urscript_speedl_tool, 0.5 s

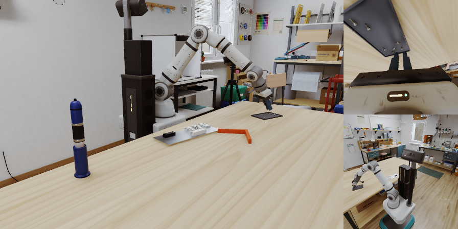R 556 346 1479, 47 87 12, -24 0 97, 11. Base. Camera 1147, 0 25 97, 100 0 0

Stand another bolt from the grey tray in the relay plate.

speedl(in_tool([0.002, 0.006, 0.022, 0.00, -0.01, 0.01]), a=5)
rq_move(229)
set_base([0.000, 0.000, 0.000])
